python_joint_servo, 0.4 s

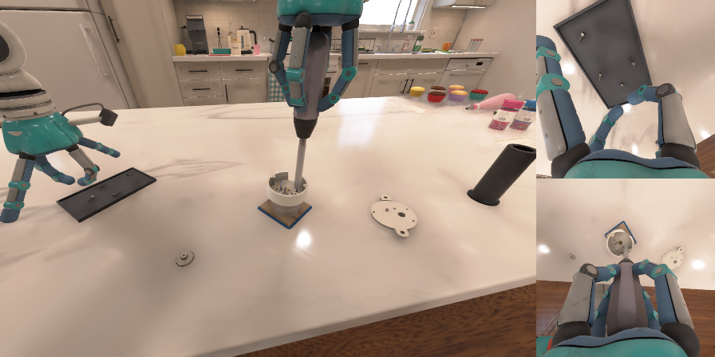R joints 94 40 -78 103 -83 85 27, 422 -80 199, 2 0 -100, -57 -82 -1, 25, tips 0 -19 123, 20 0 123, 0 20 122, -18 0 122. L joints 75 63 -90 94 -90 67 -55, 480 316 46, -1 0 -100, -21 -98 0, 14, tips 0 13 111, 96 0 109, 0 -14 111, -96 0 108. Torso joints 411. Base. Head -5 35. Camera 165 -7 259, 82 -7 -58, -8 -100 0
right.servo_j([1.645, 0.705, -1.357, 1.802, -1.453, 1.483, 0.463])
right.gripper.move(0.025)
right.move_thumb(0.000, -0.019, 0.123)
right.move_index(0.020, 0.000, 0.123)
right.move_middle(0.000, 0.020, 0.122)
right.move_ring(-0.018, 0.000, 0.122)
left.servo_j([1.315, 1.094, -1.563, 1.645, -1.579, 1.169, -0.964])
left.gripper.move(0.014)
left.move_thumb(0.000, 0.013, 0.111)
left.move_index(0.096, 0.000, 0.109)
left.move_middle(0.000, -0.014, 0.111)
left.move_ring(-0.096, 0.000, 0.108)
torso.move(0.411)
base.move(0.000, 0.000, 0.000)
head.move(-0.085, 0.612)

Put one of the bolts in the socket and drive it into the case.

right.servo_j([1.643, 0.702, -1.358, 1.801, -1.456, 1.481, 0.465])
right.gripper.move(0.010)
right.move_thumb(0.002, 0.010, 0.103)
right.move_index(-0.023, 0.001, 0.084)
right.move_middle(0.008, -0.021, 0.087)
right.move_ring(0.017, 0.001, 0.093)
left.move_index(0.096, 0.000, 0.108)
left.move_middle(0.000, -0.013, 0.111)
left.move_ring(-0.096, 0.000, 0.109)
head.move(-0.082, 0.612)
